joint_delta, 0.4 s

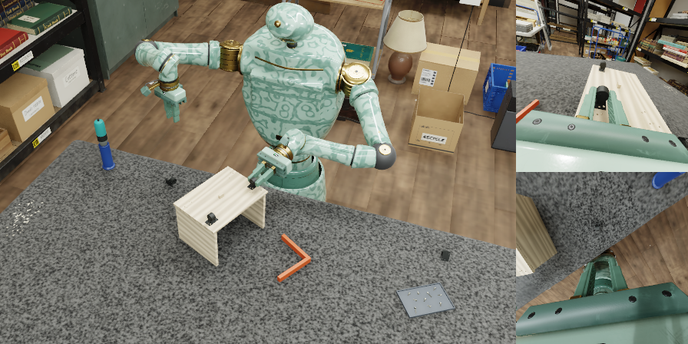R joints 116 65 -79 112 -128 138 20, 448 -320 1037, 0 1 -100, -39 -92 -1, 26. L joints 77 35 -82 123 13 -76 -80, 585 32 968, 91 -38 -18, -39 -92 0, 22. Torso joints 229. Base. Camera 1742 430 2087, -71 -24 -66, -33 94 2

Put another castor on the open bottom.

R500500500501500499501500 L484501492491470513507478 B500500500
